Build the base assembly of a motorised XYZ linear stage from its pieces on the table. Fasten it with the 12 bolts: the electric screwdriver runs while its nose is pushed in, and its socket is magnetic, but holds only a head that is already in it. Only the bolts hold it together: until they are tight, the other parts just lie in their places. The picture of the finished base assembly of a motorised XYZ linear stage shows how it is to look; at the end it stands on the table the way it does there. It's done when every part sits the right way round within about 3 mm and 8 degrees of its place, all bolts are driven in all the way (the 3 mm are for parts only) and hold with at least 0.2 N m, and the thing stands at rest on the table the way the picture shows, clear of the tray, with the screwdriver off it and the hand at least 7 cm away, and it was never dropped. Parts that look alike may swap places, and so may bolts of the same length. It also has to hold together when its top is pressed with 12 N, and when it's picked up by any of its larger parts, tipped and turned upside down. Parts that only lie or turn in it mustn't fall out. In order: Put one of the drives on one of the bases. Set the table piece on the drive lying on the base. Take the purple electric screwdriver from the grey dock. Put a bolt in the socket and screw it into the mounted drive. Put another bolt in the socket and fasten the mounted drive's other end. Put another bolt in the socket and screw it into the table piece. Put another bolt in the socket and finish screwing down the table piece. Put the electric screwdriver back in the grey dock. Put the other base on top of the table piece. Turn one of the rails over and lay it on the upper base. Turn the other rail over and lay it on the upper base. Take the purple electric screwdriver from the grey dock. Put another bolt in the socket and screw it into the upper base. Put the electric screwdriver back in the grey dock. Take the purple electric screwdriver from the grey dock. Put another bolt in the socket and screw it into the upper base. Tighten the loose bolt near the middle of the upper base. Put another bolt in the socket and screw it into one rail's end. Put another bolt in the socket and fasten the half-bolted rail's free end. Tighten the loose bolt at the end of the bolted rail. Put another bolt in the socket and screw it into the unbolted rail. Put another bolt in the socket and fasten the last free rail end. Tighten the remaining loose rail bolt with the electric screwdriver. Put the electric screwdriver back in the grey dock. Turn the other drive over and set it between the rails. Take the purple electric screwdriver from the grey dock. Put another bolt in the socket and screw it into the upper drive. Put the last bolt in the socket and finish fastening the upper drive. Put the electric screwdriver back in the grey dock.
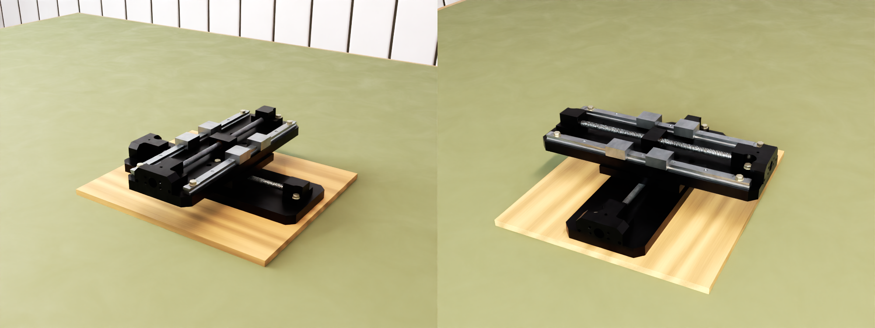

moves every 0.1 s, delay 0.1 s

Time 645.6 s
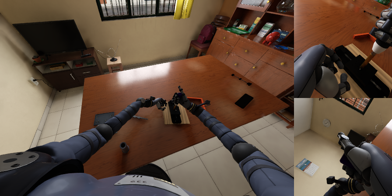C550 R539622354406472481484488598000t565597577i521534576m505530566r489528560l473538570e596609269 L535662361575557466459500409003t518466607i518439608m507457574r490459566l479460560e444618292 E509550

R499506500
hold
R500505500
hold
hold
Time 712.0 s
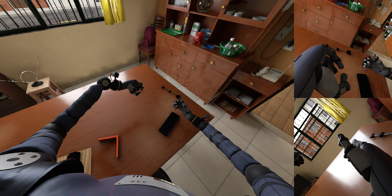C550 R544643347400495508508492599000t564596580i523581605m505584611r487579606l468568591e603614251 L489612356576557467460500408003t518466607i518439608m507457574r490459566l479460560e397605287 E509550

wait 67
Li500500501
Lt500505506i499494508m499500506
Lt500518515i498480516m498492527
Lt501534517i503464515m497465546
Lt498537510i506464507m497443542
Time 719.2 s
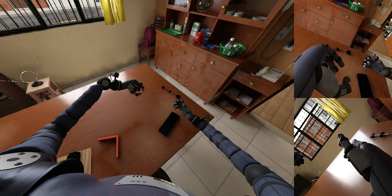C550 R544643347400495508508492599000t564596580i523581605m505584611r487579606l468568591e603614251 L489612356576557467460499408023t518478618i516425621m506454593r490459566l479460560e397605287 E509550

Lt499526502i505480501m500447522
Lt498513499i504492499m503472504
Lt499506499i502497499m503488499
hold
hold
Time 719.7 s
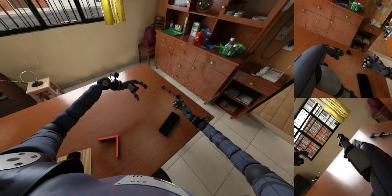C550 R544643347400495508508492599000t564596580i523581605m505584611r487579606l468568591e603614251 L489612356576557467460499408096t516512623i523396625m506396625r490459566l479460560e397605287 E509550

hold
Rt504495503i499501504m500498500
Rt512472519i497507514m499491497r500493498l501498499
Rt502441537i494517519m500471484r501480491l503489496
Rt470416541i493521513m501465473r502468476l507477485
Rt446424527i495512505m501473472r503471466l508475475
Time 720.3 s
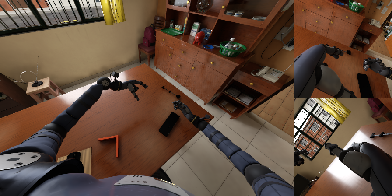C550 R544643347400495508508492599008t573557607i519595623m505564601r488564600l470561589e603614251 L489612356576557467460499408096t516512623i524395624m506394625r490459566l479460560e397605287 E509550

Rt454449509i498504501m501487480r502483472l510484475
Rt475473498i499502500l506494486
Rt487488497m500498495l502499494
Rr500499498l501500497
hold
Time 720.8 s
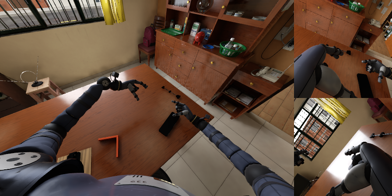C550 R544643347400495508508492599071t518489623i515605624m506544575r490541567l478540562e603614251 L489612356576557467460499408096t516512623i524395624m506394625r490459566l479460560e397605287 E509550

hold
hold
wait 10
Re504496504
Re509490508
Re511486511
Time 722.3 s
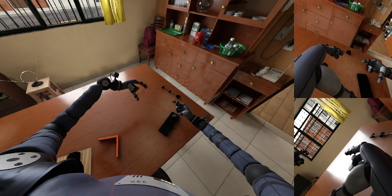C550 R544643347400495507508492599072t515488623i515605624m506543574r490540566l479540560e603613252 L489612356576557467460499408096t516512623i524395624m506394625r490459566l479460560e397605287 E509550

Re510485512
R500500500e509485513
Re508485514
Re508485514
Re507485514
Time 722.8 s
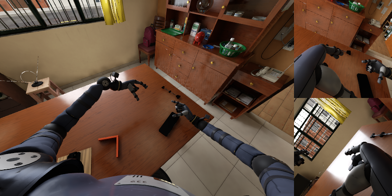C550 R544643347400495507508492599072t515488623i515605624m506543574r490540566l479540560e608605258 L489612356576557467460500408096t516512623i524395624m506394625r490459566l479460560e397605287 E509550

Re505485515
Re503485516
Re502485516
Re501485517
Re500485517
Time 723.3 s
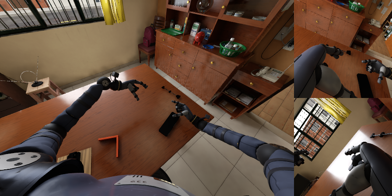C550 R544643347400495508508492599072t515488623i515605624m506543574r490540566l479540560e611597266 L489612356576557467460500408096t516512623i524395624m506394625r490459566l479460560e397605287 E509550

Re498485518
Re496485518
Re495485519
Re493485519
Re491486520
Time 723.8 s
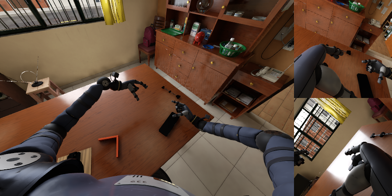C550 R544643347400495507508492599072t515488623i515605624m506543574r490540566l479540560e610589275 L489612356576557467460500408096t516512623i524395624m506394625r490459566l479460560e397605287 E509550

Re490486520
Re488487519
hold
hold
hold
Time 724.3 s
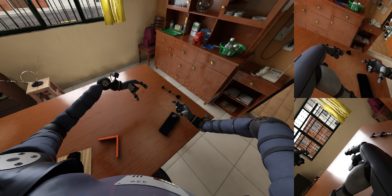C550 R544643347400495507508492599072t515488623i515605624m506543574r490540566l479540560e605583284 L489613356576557467460500408096t516512623i524395624m506394625r490459566l479460560e397605286 E509550

hold
hold
hold
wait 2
R496499491500497494500
R489497475500493484500e524477490
